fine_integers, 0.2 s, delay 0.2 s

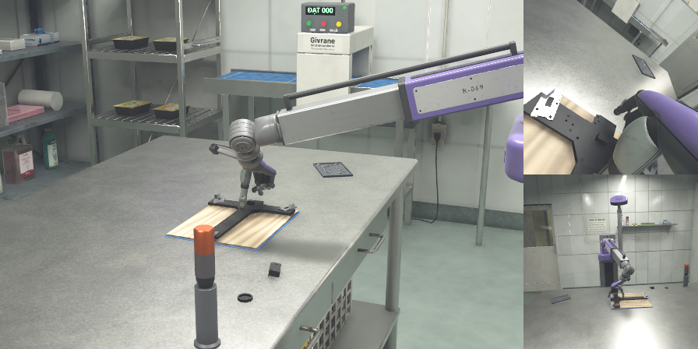R 791 36 38, 7 0 -100, -5 -100 0, 64, tips 15 -9 122, 16 103 119, 6 36 87, -9 32 78, -18 32 71. Base. Camera 56 1738 652, 37 -89 -28, -92 -38 -1
79082,3585,3821,31381,-759,1173,6385,1508,-919,12218,1582,10299,11864,575,3632,8666,-863,3154,7836,-1805,3226,7054,0,0,0

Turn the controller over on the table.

77356,5790,5559,31399,1184,1145,4217,1513,710,12226,1563,8843,12216,573,3639,8681,-864,3137,7770,-1777,3240,7098,-2,-2,0
